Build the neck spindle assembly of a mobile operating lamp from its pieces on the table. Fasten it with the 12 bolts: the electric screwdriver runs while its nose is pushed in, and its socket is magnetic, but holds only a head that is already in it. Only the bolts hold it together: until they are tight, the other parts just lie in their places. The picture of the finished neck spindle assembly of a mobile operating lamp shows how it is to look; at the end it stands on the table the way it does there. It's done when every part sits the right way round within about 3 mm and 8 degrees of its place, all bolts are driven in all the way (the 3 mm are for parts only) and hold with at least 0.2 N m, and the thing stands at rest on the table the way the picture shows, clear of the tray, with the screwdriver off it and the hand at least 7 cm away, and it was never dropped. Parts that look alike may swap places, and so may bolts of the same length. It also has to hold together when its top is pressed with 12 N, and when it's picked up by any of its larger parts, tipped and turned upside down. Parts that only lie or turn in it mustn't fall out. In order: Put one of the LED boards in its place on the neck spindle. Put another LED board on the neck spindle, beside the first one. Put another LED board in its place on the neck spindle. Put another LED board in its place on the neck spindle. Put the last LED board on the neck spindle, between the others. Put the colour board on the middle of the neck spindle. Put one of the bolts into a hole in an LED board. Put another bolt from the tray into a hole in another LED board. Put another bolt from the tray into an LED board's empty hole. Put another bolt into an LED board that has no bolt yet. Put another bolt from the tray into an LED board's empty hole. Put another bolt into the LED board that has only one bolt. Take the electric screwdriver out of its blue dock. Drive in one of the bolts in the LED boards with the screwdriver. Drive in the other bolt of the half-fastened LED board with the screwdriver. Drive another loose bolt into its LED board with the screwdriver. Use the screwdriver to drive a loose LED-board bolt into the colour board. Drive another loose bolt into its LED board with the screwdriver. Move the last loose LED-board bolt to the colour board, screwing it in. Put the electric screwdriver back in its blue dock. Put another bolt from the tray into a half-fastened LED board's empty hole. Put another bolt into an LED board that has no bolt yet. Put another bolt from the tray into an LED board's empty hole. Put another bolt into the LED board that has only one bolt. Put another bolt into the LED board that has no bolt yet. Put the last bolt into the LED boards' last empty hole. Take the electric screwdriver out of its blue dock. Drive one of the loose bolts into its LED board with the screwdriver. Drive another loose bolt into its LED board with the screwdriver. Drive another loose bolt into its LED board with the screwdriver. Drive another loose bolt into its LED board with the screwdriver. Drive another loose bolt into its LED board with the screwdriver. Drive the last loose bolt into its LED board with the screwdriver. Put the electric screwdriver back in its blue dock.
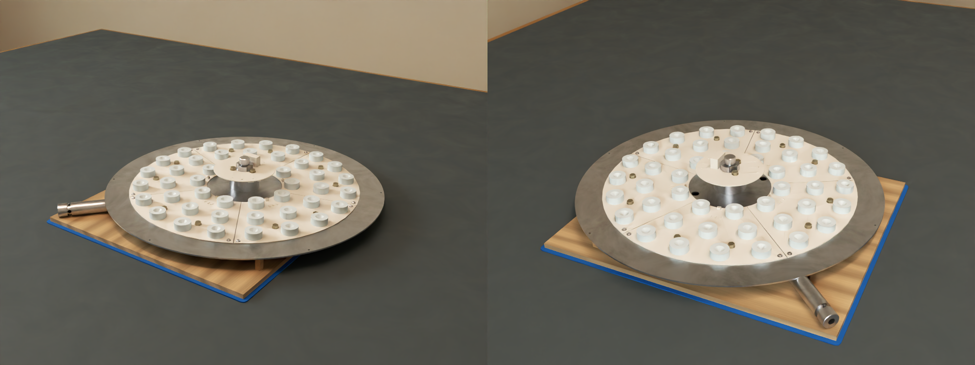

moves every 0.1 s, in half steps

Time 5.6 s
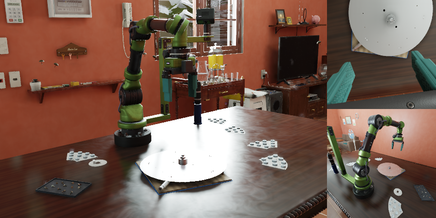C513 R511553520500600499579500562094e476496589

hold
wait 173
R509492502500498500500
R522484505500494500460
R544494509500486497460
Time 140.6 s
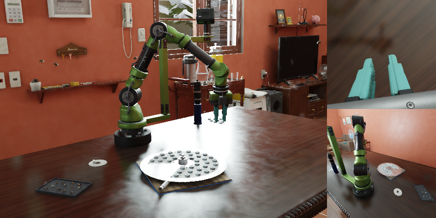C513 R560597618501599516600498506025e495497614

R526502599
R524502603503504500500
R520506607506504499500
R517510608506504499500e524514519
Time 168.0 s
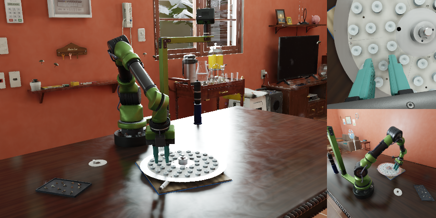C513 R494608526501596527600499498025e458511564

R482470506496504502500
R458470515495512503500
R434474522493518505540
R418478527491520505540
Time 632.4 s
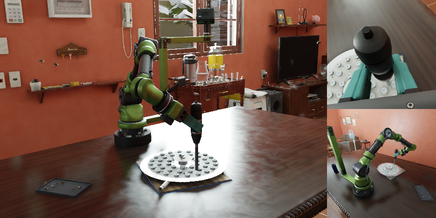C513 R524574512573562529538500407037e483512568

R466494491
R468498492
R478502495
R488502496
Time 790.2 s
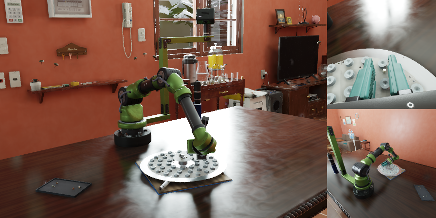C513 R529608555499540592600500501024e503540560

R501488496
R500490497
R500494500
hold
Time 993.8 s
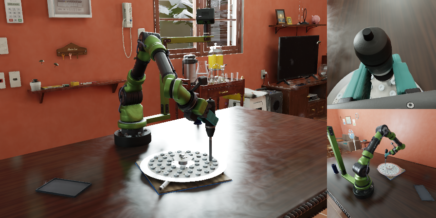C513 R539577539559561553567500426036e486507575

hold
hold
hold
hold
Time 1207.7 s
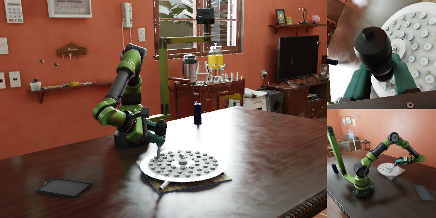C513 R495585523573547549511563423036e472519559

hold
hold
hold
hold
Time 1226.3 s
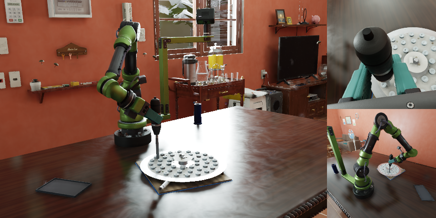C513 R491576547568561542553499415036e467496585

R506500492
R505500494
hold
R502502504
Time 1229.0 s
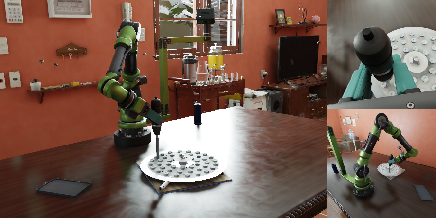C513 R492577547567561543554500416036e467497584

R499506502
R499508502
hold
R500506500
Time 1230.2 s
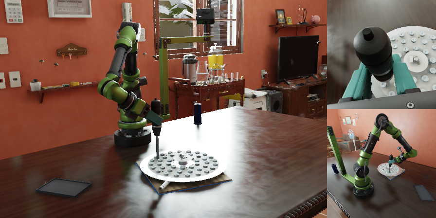C513 R492578547567561543554500416036e467497584

R500506500
hold
R500506500
hold
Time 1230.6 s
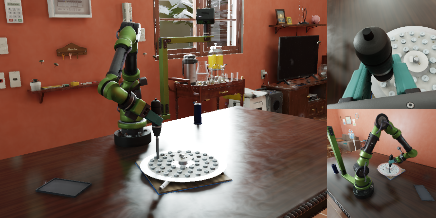C513 R492578547567561543554500416036e467497583

hold
R500506500
hold
R499506502
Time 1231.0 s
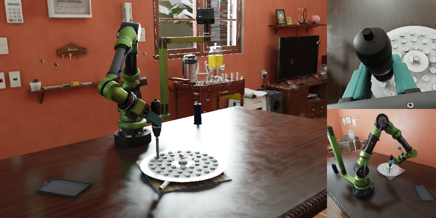C513 R492578547567561543554500416036e467497583

hold
hold
hold
R502504501
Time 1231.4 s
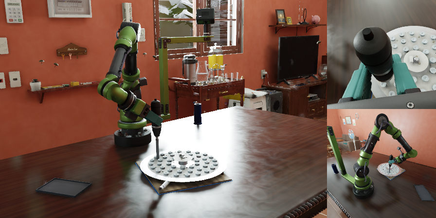C513 R492578547567561542554500416036e467497583

hold
hold
hold
hold
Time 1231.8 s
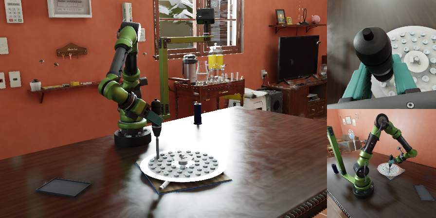C513 R492578547567561543554500416036e467497584

hold
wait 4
R500502500
R500500500
R500498503
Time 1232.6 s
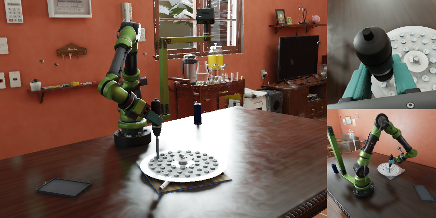C513 R492578547567561543554500416036e467497584

hold
hold
hold
hold
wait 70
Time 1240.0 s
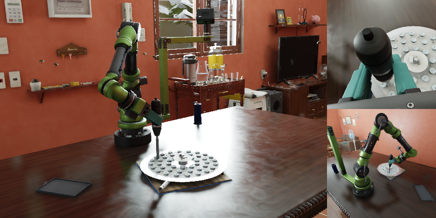C513 R492577547567561542554499416036e467497584

hold
hold
hold
hold
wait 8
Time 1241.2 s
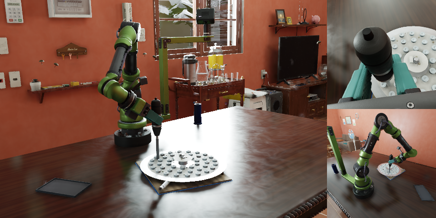C513 R492577547567561542554499416036e467497584

hold
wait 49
R500500500
R500484500
R502466504500498500500
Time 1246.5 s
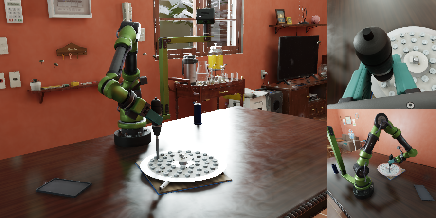C513 R492577547567561542554499416036e467496585

R515450520498492503500
R530444536495486503500
R544446555493480505500
R551452571492476507500
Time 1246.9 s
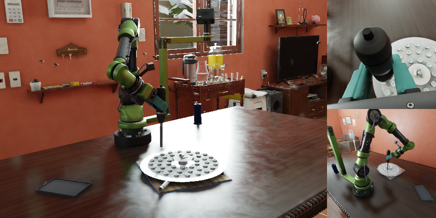C513 R498566555560565546562498421036e466492597

R553460582491472508500
R550468588492472507500
R549472590493472505500
R546474590496472505500
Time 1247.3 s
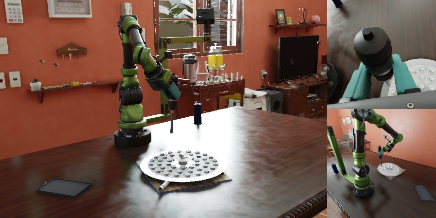C513 R509558574546571553577498436036e462488613

R548476591496472505500
R549476590496472505500
R548476591499472504500
R547478593502472504500
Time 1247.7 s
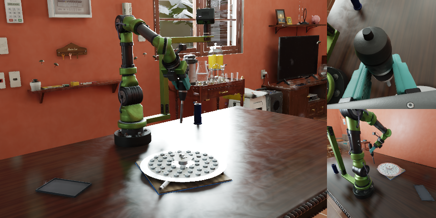C513 R519554594531575559589500454036e459488621

R543482595503472502500
R540484595502472501500
R537482595504472501500
R533484594506472502500
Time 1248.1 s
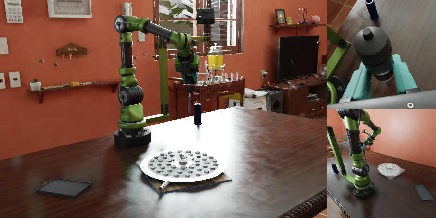C513 R528550615515574565597502474036e459488622

R531486596506472502500
R532488599507472501500
R530486600508474499500
R529486602510474500500
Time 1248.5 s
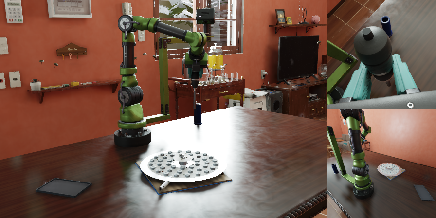C513 R535548637500572570600504495036e463488620

R525486604512474501500
R522488604513474500500
R521490606514474498500
R520494604514476498500
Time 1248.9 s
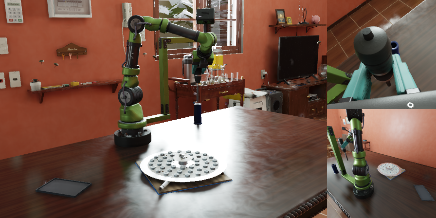C513 R540546660485566574599504516036e473489617

R516500602516476500500
R512506598516476500500
R510512587516480500500
R509516573514484498500
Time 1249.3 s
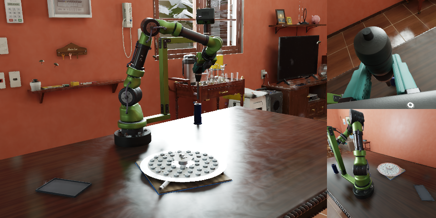C513 R542547682471558576594502534036e487493616

R507520549511490499500
R503522528507494501500
R503514510
R503504502
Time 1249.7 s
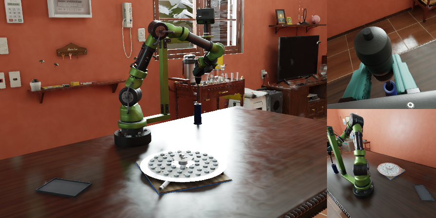C513 R543551690467554577592500540036e494495616

hold
hold
hold
hold
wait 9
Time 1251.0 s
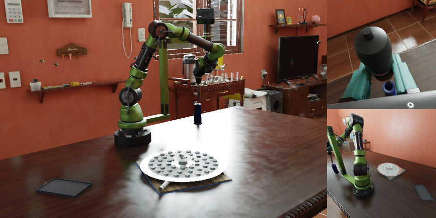C513 R543551690467554578592499539036e494496616

R498502499
R497510500498500499500
R497520500497502498500
R496532505497500498500
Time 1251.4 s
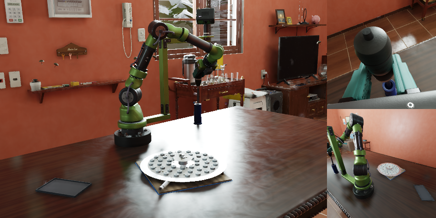C513 R542555690468556577592499539036e494495617

R495544506494500498500
R494556508494500498500
R494560508494500498500
R498554506494500498500
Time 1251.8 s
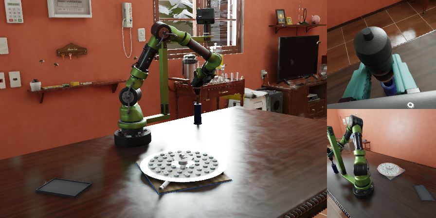C513 R541567692469560574592499539036e497497618

R499544504
R500536503498500499500
R502530501
R500522500e508504506
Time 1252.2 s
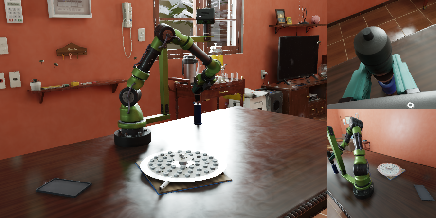C513 R541575692469561573592499539036e501499618

R498516499
R500510500
R502506501
R500502500
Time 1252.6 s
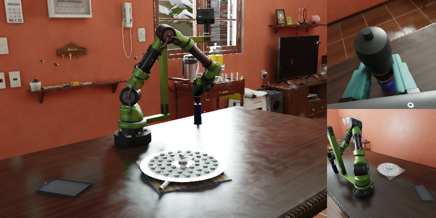C513 R541578692470561573592499539036e502500619

hold
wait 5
R500500500
R501504498
R501508498
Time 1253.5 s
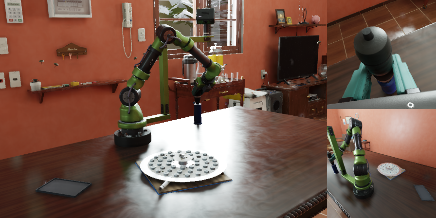C513 R541578692470561573592499539036e502500619

R501510498
R500508500
R500508500
R498506499
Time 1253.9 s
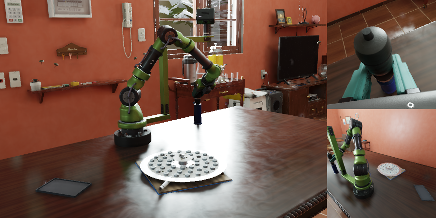C513 R541580692469561573592499539036e503501619

hold
hold
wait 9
R500500500500500500528
hold
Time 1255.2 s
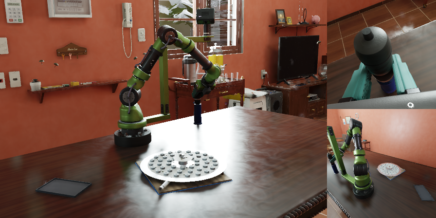C513 R541581692470561573592499539038e503501619

hold
R500500500
hold
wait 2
R502498497
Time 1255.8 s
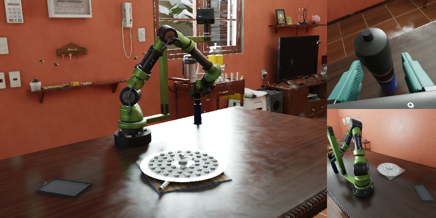C513 R541581692470561573592499539064e503501619

R505492491
R509484479
R512476471
R516468464
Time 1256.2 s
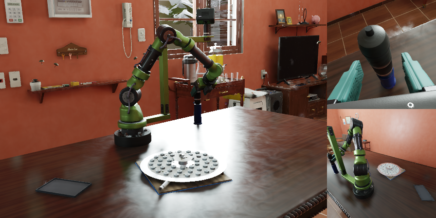C513 R543578688470561573592499539064e502500617

R518464461
R517466462
R513470467
R511480476
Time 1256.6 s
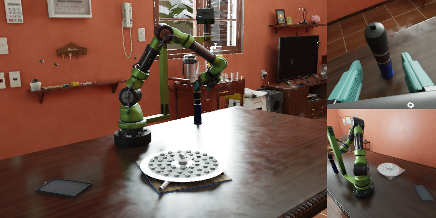C513 R546570680470561573592499539064e499498615

R508488483
R505494491
hold
hold
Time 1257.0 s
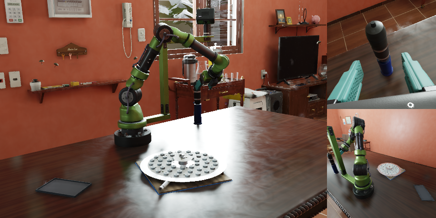C513 R548568677470561573592499539064e499498614

hold
hold
hold
hold
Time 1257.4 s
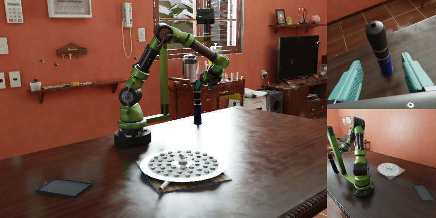C513 R548569678470561573592499539064e499498614

hold
hold
hold
hold
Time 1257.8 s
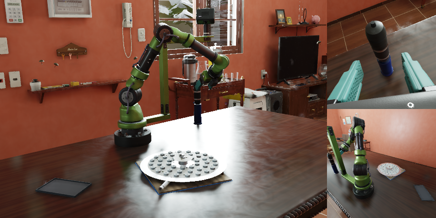C513 R548569678470561573592499539064e499498614

done
